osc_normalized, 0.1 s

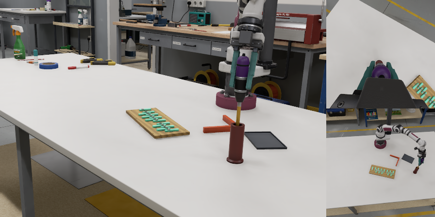R 489 385 986, 33 14 -93, 42 -91 1, 32. Camera 1346 1030 1213, -64 -71 -27, -75 66 2

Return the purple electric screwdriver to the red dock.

[-0.001, -0.001, -0.079, 0.000, 0.000, 0.000, 0.34]
